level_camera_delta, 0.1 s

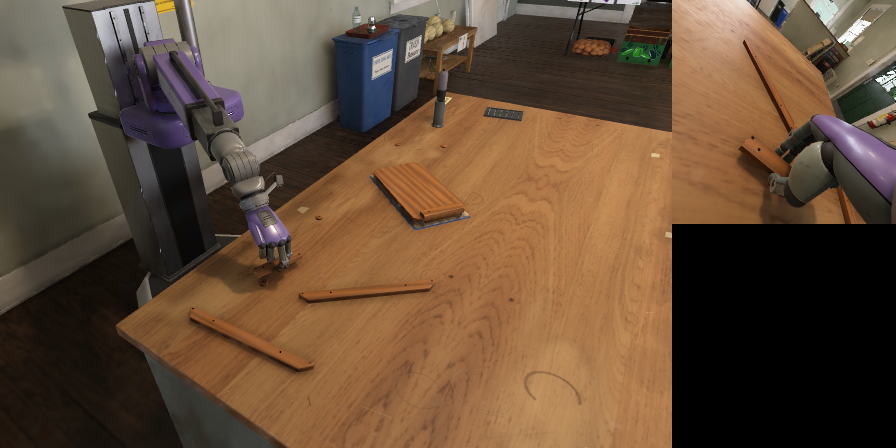R -148 661 790, -5 100 -3, 63 0 -78, 21, tips 15 28 122, 24 65 123, 6 64 123, -8 29 65, -17 31 58. Base. Camera 698, -1 58 82, 100 2 0

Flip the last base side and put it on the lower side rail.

R498504495500496500485t501509498i499497499m500495499r500500499l501500501 B500500500
